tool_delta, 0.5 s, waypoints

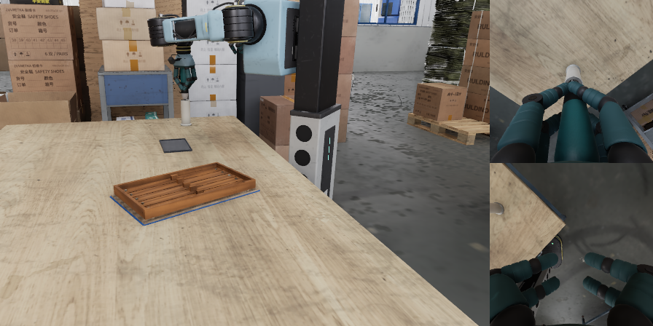R -14 133 1923, 0 100 0, 50 0 87, 30, tips 19 -23 109, 19 23 109, -19 23 109, -19 -23 109. L -243 246 1700, 2 100 1, -86 1 51, 0, tips 22 3 129, 19 -8 132, -19 0 128, -19 10 133. Base. Camera 411, 1 32 95, 100 -2 0

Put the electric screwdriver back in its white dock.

R499500500500500500501t500500500i500500500m500500500r500500500 L500500506500500499500t497493497i500520489m500510495r500477487 B500500500
